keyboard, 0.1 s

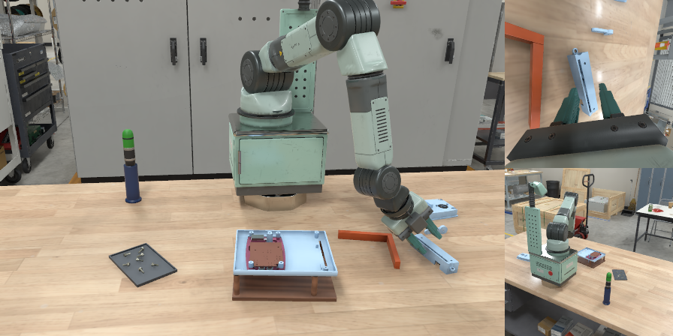R 409 523 933, 65 74 19, 70 -68 21, 38. Camera 573, 0 35 94, 100 -1 0

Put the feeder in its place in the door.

> d2 r1 w1 k1 j4 z5
